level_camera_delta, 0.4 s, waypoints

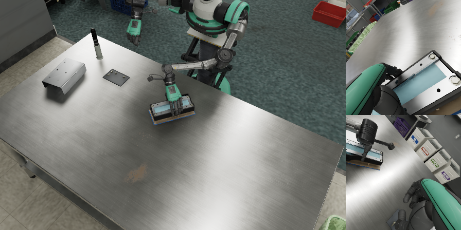R -204 1087 1423, 0 100 0, -21 0 -98, 7, tips 17 31 106, 18 63 108, 6 43 74, -10 40 66, -22 40 59. L -17 1291 1117, 1 100 -1, -32 1 95, 96, tips 15 13 122, 21 -107 124, 4 -107 125, -12 -106 122, -28 -104 102. Base. Camera 1349, 0 77 63, 100 1 0

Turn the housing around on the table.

R500501501500500500499t500500500i500500500m500500500r500500499l500500499 L500499501501500501484t501464503i499521504m500509501r500503500l500503502 B500500500
